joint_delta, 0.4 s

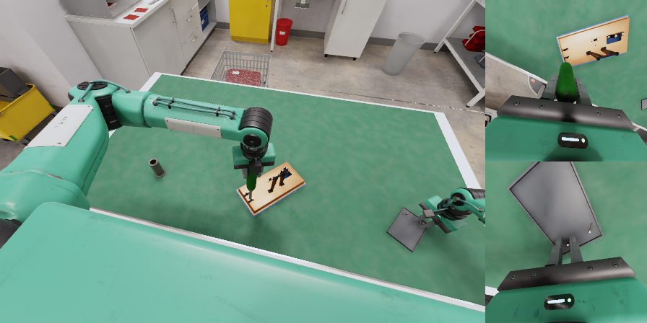R joints 57 66 -95 72 -93 53 -116, 521 -586 15, 0 0 -100, 83 56 0, 15. L joints 75 30 -91 119 73 -89 109, 450 64 240, 3 1 -100, 35 -94 0, 33. Torso joints 753. Base. Camera 126 15 773, 56 14 -82, 23 -97 0

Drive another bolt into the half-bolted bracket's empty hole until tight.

R500499500500500500501485 L501500501501501499501490
